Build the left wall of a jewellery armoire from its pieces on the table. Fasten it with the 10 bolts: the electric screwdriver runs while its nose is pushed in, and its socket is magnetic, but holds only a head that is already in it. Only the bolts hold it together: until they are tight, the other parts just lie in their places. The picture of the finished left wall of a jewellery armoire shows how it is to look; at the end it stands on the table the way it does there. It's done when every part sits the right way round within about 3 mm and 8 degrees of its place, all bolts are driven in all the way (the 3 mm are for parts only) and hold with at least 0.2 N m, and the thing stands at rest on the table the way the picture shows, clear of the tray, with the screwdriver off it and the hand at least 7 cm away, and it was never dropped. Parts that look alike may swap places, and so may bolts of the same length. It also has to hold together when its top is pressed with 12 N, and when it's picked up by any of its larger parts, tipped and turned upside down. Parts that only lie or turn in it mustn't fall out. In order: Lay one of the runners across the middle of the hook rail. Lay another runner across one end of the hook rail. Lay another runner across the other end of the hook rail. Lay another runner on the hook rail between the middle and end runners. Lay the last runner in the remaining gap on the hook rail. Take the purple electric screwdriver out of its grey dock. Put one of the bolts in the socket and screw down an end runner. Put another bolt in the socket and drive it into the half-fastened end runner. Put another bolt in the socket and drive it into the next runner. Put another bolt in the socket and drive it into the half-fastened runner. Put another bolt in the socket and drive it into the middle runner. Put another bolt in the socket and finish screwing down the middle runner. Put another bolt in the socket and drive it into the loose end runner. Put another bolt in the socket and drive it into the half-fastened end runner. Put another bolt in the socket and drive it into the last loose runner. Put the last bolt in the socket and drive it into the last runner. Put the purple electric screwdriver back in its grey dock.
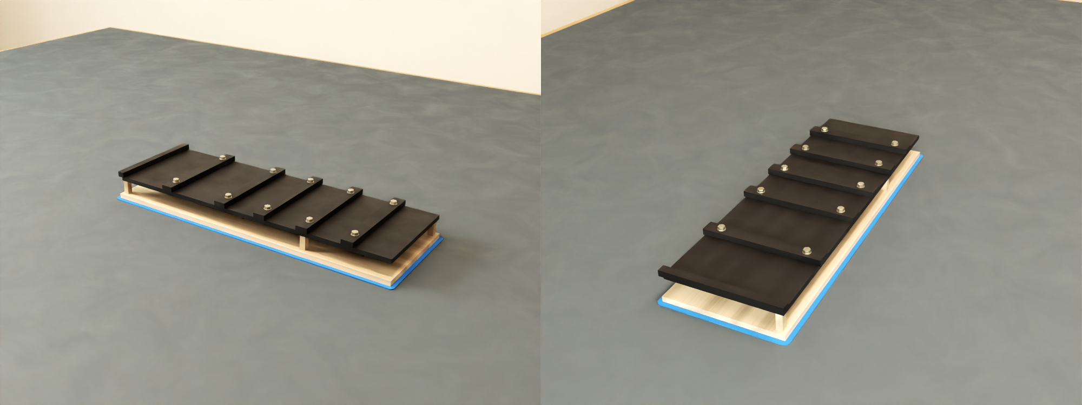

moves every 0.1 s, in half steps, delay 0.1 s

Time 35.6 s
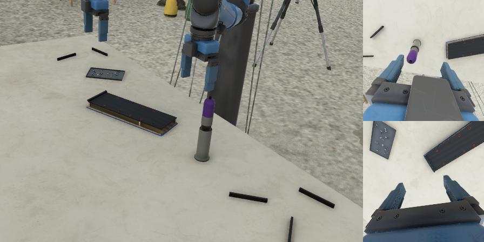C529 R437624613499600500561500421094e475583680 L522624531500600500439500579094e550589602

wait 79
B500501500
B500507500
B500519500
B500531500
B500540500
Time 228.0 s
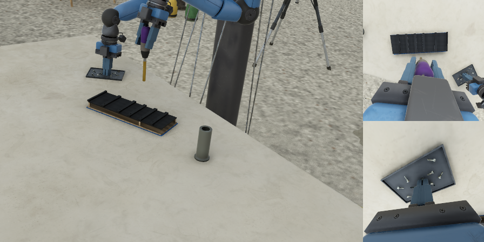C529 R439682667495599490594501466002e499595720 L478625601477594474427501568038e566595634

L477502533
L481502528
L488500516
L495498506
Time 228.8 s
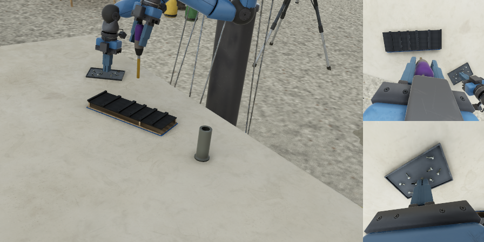C529 R439677667495599490593501463002e500595721 L473626608477594474427501568038e562595634

R527478465521562486500
R531484460522566482500
R533490460520566478500
R535492461521566473500
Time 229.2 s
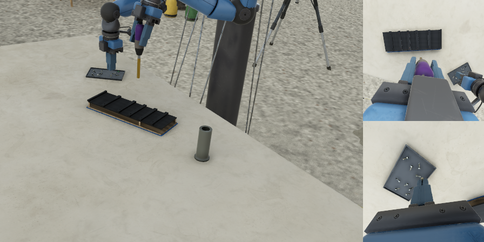C529 R445673659505600505566500425002e494595716 L473626608477594474427501568038e562595634

R535494461517564468500
R536492460514564465500
R539492457508562463500
R540490452505562461500
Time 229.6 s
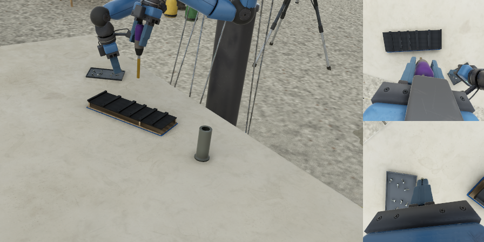C529 R453672650532594508523501403002e485593705 L473626608477594474427501568038e562595633

R538490451502562458500
R534490450497560458500
R531492450489560459500
R529492449485560461500
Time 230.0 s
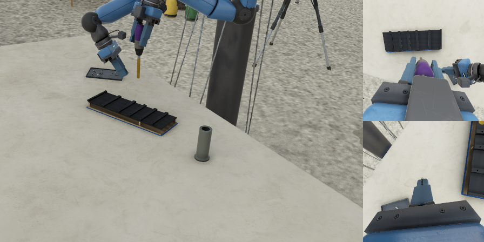C529 R461670639559579487478501403002e478591699 L473626608477594474427501568038e562595633

R529490449482560461500 L502498501
R528488448478560463500
R527490445471560465500
R523490444468560470500
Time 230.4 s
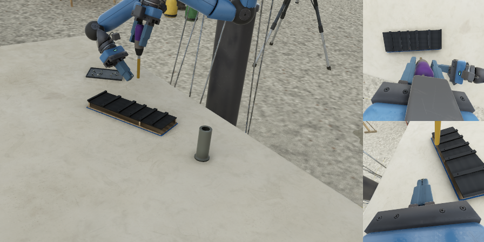C529 R468668628565556449438501422002e479592702 L473626608477594474427501568038e562595634

R522492442468554476500
R523494437472546481500
R523498444481532488500
R521502456491518495500
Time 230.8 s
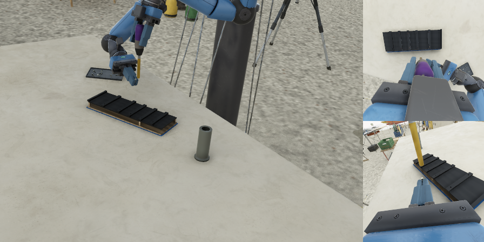C529 R473666615549531418414501449002e484593705 L473626608477594474427501568038e562595634

R514502473
R505500491
hold
hold
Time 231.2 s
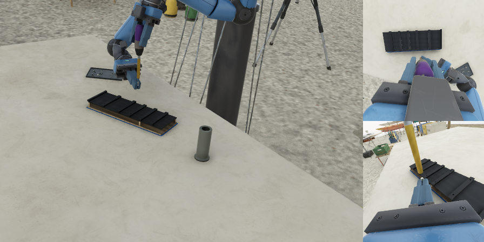C529 R475666610545529415412500453002e484593703 L473626608477594474427501568038e562595634

hold
hold
hold
hold
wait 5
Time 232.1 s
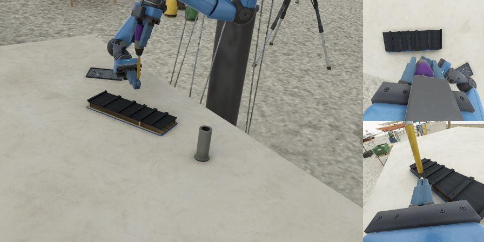C529 R475666610545529415412500453002e485593704 L473626608477594474427501568038e562595634

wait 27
L500504503
L499512504
L499514504
L500510503
L502508501
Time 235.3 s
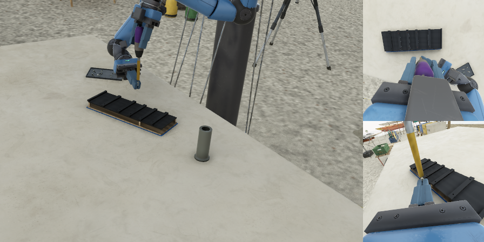C529 R475666610545529415412500453002e485593704 L473628609477594474427501568038e563595634

L502506501
L502502501
L502500501
hold
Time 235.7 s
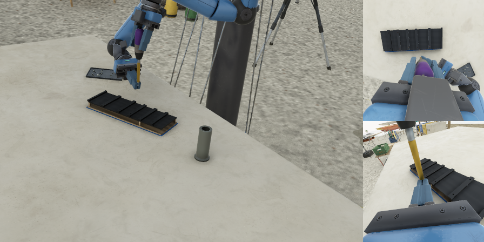C529 R475666610545529415412500453002e485593704 L473630609477594474427501568038e564595634

L501500498
hold
hold
L497498500
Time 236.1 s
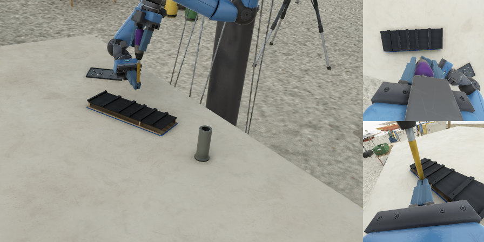C529 R475666610545529415412500453002e485593703 L473630609477594474427500568038e564595634

hold
L498500499
L501500498
hold
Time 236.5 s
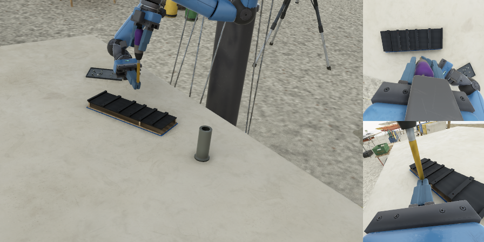C529 R475666610545529415411500454002e485593703 L473630608477594475427501568038e563595634

L503498500
L502498501
hold
hold
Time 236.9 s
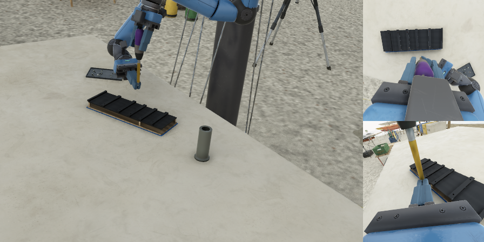C529 R475666610545529415412500453002e485593703 L473630608477594474427500568038e564595634

L499500502
hold
hold
hold
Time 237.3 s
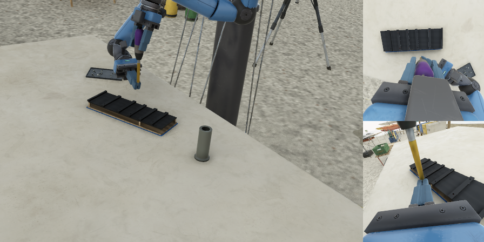C529 R475666610545529415411500453002e485593703 L473630609477594474427501568038e564595634

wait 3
L500500503500508500500
L500500503500522500500
L500500503502530501500
L500500503502534501500
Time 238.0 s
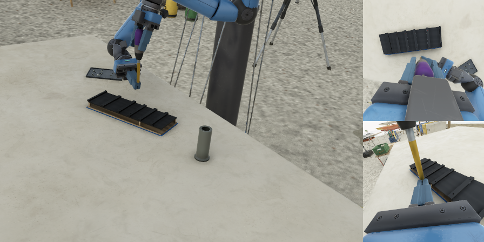C529 R475666610545529415412500453002e485593703 L473630609474594477435501576038e564595634

L499500504500536500500
L499498504500538500500
L499498504502538501500
L498498503502538501500
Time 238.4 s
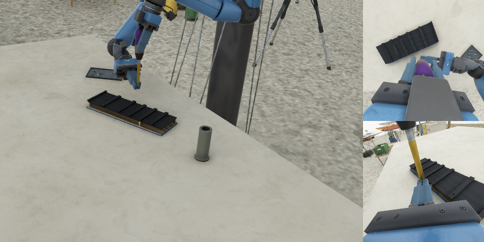C529 R475666610545529415412500453002e485593704 L473630610469594485458501591038e567595634

L498498503500536500500
L499498504500536500500
L502498504502538501500
L502500504500538503500
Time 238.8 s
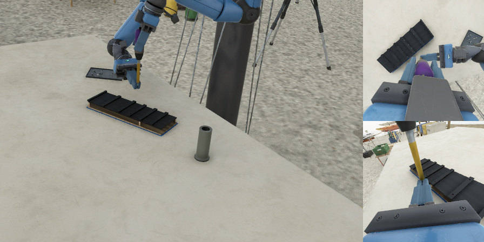C529 R475666610545529415411500454002e485593704 L473630610467594494485501599038e567595635

L502498504499536502500
L502498504500536500500
L502498504500538500500
L502498504500538500500
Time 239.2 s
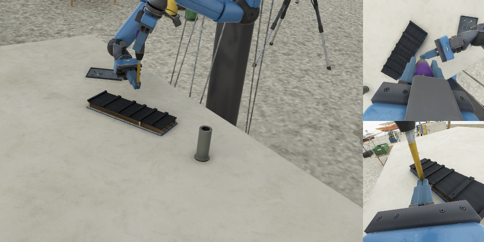C529 R475666610545529415411500453001e485593704 L473631611466594504514501599038e566595635

L502498504500536500500
L503498502502534501500
L502498501502516501500
L500498500500494500500
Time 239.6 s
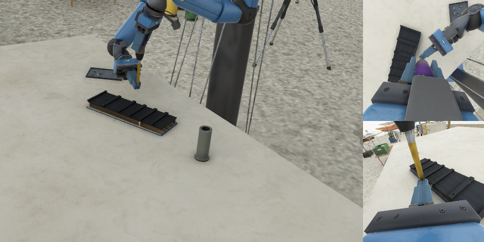C529 R475666610545529415411500453001e485593704 L474631612468594513539501592038e564595634

L497500500500488500500
hold
L500498500
hold
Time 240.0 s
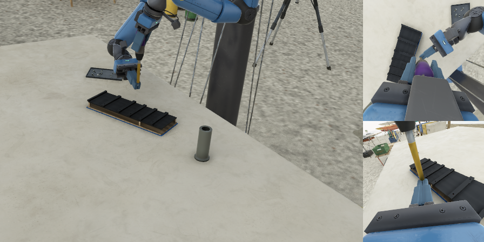C529 R475666610545529415411500453000e485593703 L473631611468594511534500594038e564595634

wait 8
R500500500500500500514
R500500500500500500512
hold
R502498501
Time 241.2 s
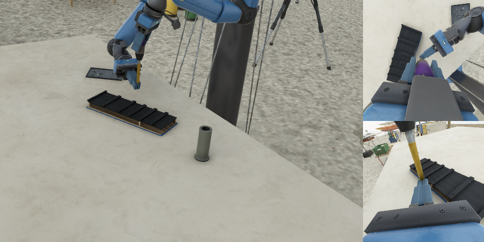C529 R475666610545529415411500453000e484593703 L473631611468594511534501594038e564595634

hold
hold
R499498502
R489494517
